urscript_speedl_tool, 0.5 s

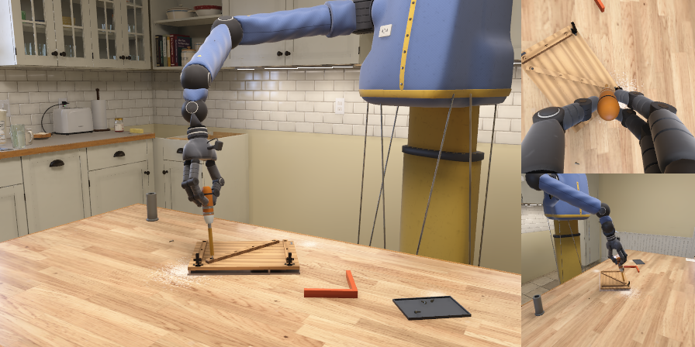R -158 325 1312, 14 94 -32, -64 -16 -76, 17, tips 0 -24 175, 15 19 177, -15 12 176. Base. Camera 523, 0 19 98, 100 0 0

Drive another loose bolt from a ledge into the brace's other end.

speedl(in_tool([-0.006, 0.000, -0.002, 0.00, 0.00, 0.00]), a=5)
rq_move(251)
set_thumb([0.000, 0.000, 0.000])
set_index([0.000, 0.000, 0.000])
set_middle([0.000, 0.000, 0.000])
set_base([0.000, 0.000, 0.000])
